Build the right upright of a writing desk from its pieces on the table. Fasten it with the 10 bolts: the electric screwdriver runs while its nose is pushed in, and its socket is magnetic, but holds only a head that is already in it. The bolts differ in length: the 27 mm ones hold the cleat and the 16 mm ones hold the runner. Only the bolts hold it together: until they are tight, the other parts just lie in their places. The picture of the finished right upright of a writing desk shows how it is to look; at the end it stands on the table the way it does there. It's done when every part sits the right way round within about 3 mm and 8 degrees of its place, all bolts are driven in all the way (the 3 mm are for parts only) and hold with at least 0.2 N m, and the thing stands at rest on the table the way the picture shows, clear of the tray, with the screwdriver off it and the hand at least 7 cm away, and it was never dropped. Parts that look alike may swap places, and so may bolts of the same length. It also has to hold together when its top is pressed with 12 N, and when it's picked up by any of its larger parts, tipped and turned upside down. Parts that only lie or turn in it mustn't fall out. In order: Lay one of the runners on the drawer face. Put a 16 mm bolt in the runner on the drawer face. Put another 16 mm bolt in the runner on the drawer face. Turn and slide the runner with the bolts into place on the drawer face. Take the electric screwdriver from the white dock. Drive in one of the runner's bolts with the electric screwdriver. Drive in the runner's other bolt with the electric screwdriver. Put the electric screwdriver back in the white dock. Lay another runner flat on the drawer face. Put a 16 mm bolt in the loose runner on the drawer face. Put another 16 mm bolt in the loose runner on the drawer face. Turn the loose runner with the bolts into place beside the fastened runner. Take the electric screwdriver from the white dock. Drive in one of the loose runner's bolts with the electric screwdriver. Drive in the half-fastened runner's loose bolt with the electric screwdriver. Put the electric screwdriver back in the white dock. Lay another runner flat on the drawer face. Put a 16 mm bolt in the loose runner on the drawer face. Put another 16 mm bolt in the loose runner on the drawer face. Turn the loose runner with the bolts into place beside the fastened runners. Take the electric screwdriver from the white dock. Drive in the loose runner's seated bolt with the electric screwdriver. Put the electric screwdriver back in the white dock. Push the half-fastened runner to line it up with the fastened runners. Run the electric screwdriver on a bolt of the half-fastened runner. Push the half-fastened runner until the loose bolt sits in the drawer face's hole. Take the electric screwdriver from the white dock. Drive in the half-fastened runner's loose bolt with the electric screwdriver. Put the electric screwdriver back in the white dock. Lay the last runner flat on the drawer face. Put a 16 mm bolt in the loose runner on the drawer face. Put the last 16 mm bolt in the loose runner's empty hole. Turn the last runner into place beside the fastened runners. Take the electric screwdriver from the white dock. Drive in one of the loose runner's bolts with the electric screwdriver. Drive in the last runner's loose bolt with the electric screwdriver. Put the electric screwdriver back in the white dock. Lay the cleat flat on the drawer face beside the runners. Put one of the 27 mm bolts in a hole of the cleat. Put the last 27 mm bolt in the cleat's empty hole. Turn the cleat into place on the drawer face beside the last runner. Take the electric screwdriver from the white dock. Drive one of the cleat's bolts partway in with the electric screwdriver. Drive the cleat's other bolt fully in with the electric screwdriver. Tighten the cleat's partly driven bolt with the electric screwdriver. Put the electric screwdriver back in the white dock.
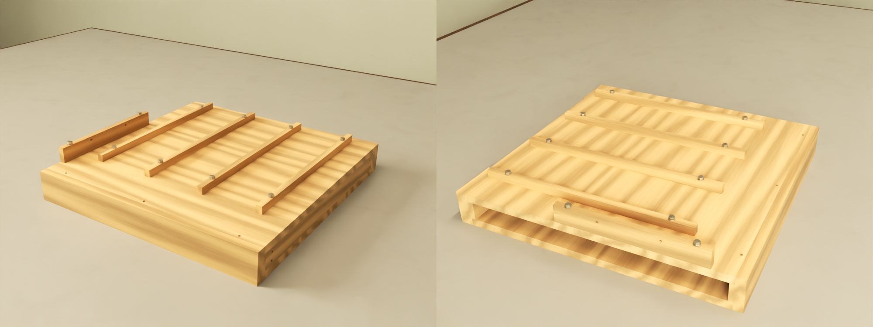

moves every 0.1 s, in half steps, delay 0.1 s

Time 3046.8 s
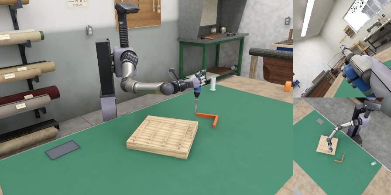C522 R571586538571486569569492428000t557579566i518537575m504534572r491533570e469606575

hold
hold
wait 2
B502501500
B508505500
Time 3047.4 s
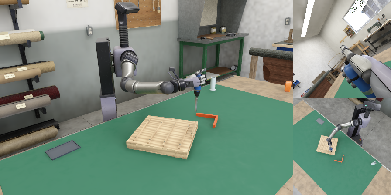C522 R571585538571486569569492428000t557579566i518537575m504534572r491533570e469606575

B517510500
B526514500
B533518500
B540523500
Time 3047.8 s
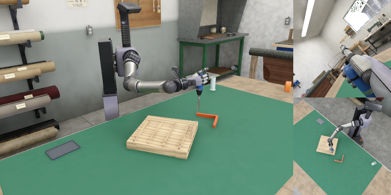C522 R576585543571486569569492428000t557579566i518537575m504534572r491533570e475606579

B546527500
B551529500
B555531500
B558533500
